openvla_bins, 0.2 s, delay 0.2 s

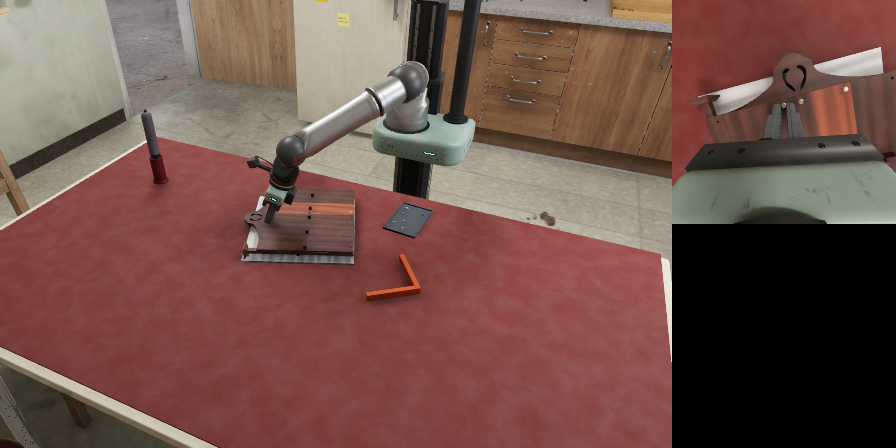R -182 -18 1414, -32 72 61, 21 -58 79, 8. Base. Camera 1616, 0 -81 -58

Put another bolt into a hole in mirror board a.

128 127 127 128 128 128 49 128 128 128
